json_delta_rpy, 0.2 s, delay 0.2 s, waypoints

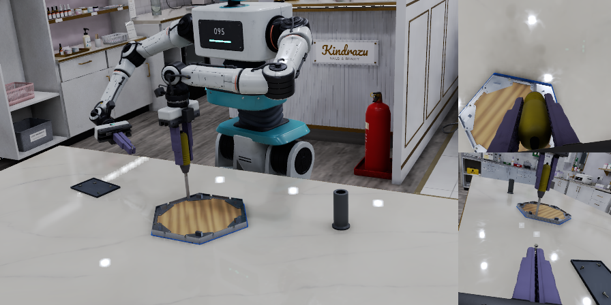R 383 -250 80, 17 95 -27, 99 -16 5, 2. L 447 116 142, 0 0 -100, -99 -13 0, 34. Base. Camera 1464 1359 721, -66 -68 -34, -70 71 -7

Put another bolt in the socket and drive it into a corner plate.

{"right": {"position": {"x": -18.4, "y": 1.6, "z": 0.0}, "rotation": {"roll": 2.6, "pitch": 2.9, "yaw": -0.9}, "grip": 0.00}, "left": {"position": {"x": -0.1, "y": -0.7, "z": 0.1}, "rotation": {"roll": -0.2, "pitch": 0.0, "yaw": 0.0}, "grip": 0.19}, "base": {"forward": -0.7, "left": 0.0, "turn_left": 0.0}}
